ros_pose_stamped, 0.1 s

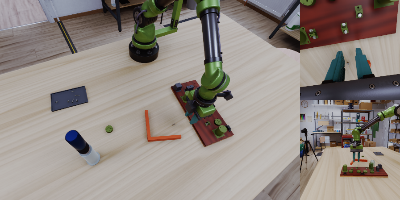R 482 -64 64, 0 0 -100, 98 -17 0, 26. Camera 622 -380 588, -45 34 -83, 52 85 7
pose: {position: {x: 0.4824, y: -0.0639, z: 0.0640}, orientation: {x: -0.766, y: -0.643, z: 0.001, w: 0.000}}
gripper: {position: 0.0258}

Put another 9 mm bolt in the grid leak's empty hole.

pose: {position: {x: 0.4665, y: -0.0898, z: 0.0519}, orientation: {x: -0.766, y: -0.642, z: -0.023, w: 0.022}}
